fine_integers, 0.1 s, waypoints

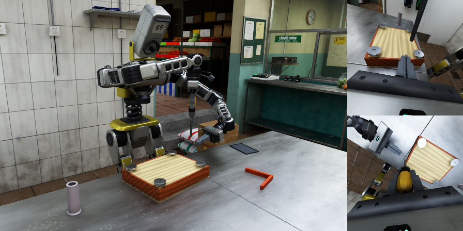R 423 24 315, 0 0 -100, 71 -71 -1, 31. L 432 67 124, -11 -94 -31, -99 12 1, 2. Base. Camera 1338 -854 587, -74 62 -25, 64 77 2
42321,2380,31496,-28962,-12010,44,3085,43184,6688,12422,13423,-15009,9635,157,0,0,0

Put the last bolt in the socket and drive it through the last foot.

42228,2328,31568,-29000,-12101,-10,2,43241,3989,13142,12028,-13615,10580,25,-3,1,8
